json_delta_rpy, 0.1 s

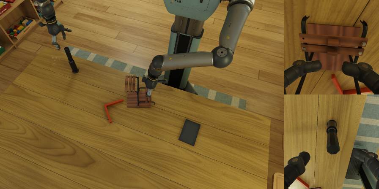R 425 -686 279, 0 1 -100, -98 -20 -1, 69, tips 0 -44 145, 23 103 129, 0 42 146, -23 101 131. L 458 -97 104, 4 -17 -98, 94 35 -2, 28, tips 0 24 129, 23 -103 129, 0 -22 130, -23 -103 129. Base. Camera 1106 123 1143, -50 -20 -85, -37 93 0

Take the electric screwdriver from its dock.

{"left": {"position": {"x": 0.2, "y": 0.3, "z": 2.5}}}
